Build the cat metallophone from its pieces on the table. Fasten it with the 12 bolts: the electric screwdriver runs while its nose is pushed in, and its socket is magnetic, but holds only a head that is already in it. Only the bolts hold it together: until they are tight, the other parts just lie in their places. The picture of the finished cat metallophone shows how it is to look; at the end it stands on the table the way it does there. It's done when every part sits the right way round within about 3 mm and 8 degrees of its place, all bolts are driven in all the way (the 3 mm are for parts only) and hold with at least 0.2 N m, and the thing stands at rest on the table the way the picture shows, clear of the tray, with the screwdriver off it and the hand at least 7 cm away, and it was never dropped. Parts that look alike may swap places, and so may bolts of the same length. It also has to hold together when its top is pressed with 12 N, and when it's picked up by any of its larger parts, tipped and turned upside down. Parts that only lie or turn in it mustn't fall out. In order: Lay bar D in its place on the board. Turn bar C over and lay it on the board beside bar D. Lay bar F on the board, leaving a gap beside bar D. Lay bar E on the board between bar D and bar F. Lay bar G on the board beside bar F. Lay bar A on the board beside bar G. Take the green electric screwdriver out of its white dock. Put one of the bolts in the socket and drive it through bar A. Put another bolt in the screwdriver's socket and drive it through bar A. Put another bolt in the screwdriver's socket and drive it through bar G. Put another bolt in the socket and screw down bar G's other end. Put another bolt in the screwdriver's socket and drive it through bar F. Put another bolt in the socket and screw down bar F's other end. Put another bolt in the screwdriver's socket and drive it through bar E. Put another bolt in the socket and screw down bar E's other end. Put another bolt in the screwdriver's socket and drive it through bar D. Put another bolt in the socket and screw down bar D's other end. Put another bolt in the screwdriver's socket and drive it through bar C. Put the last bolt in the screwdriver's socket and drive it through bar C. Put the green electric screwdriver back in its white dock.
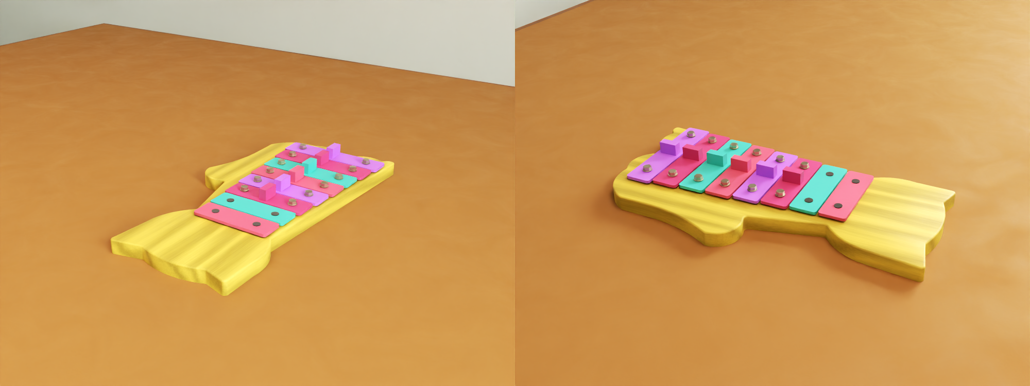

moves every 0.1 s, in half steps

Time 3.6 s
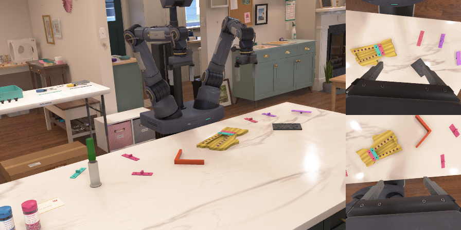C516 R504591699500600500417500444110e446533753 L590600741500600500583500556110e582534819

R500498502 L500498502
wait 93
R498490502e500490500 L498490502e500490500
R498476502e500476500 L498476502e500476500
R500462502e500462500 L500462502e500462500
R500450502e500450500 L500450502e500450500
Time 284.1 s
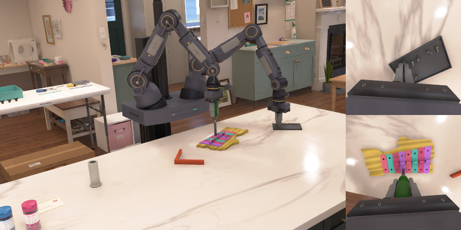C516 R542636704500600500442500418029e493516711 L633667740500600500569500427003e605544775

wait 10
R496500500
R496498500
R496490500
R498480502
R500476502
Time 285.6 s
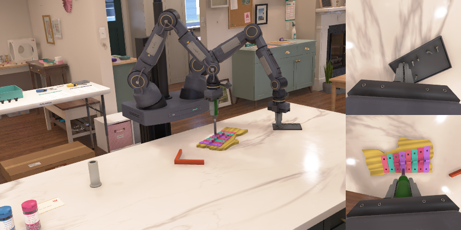C516 R542634704500600500442500418029e492515711 L632667740500600500569500427002e605544775

R498486502
hold
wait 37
R498494500 L498496500
R498486500 L498488500
R502480500 L496476500500498500500
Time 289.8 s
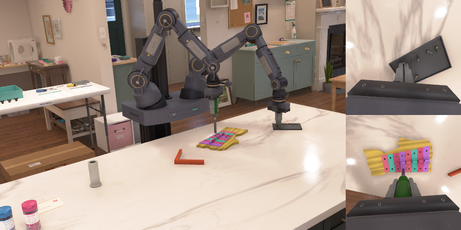C516 R542632704500600500442500418029e490514711 L632666740500600500569500427002e605543775

R508476502 L494466498500492500500
R512476502 L488464494502478500500
R512476502 L478468491504458498500
R514474502 L468478487506442496500
R520470502 L462484483510426496500
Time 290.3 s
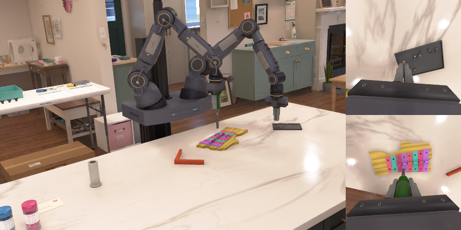C516 R546626704500600500442500418029e489513712 L628659738501600503587501451002e599536772

R524468505 L454490481514416496500
R526466505 L450492481518412498500
R528466505 L446494483522410501500
R530466505 L444492481526412505500
R532468505 L442492481528414511500
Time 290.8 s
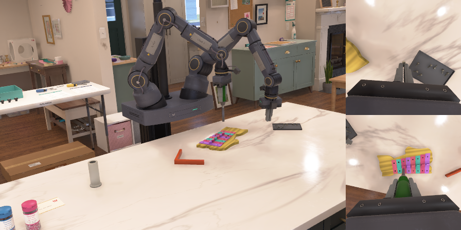C516 R554617706500600500442500418029e490513714 L615657732492598519595502531002e591534754

R532470503 L439490478528416515500
R530472503 L435490476527418523500
R528474503 L431490472527418531500
R524480505 L429490470525422537500
R520486504 L427486466521424543500
